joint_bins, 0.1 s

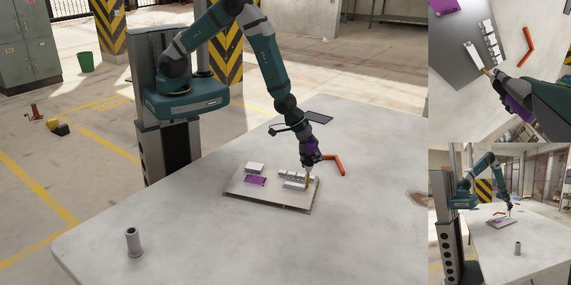R joints -36 43 114 -15 -106, 540 309 158, 84 -10 -53, -30 74 -61, 0, tips 71 92 78, 22 49 85, 5 42 73. Torso joints 716. Base. Camera 1314 -433 815, -80 37 -48, 44 90 -4

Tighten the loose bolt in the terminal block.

128 129 129 127 128 0 128 128 128 128 128 128 128 128 128 128 128 128 128
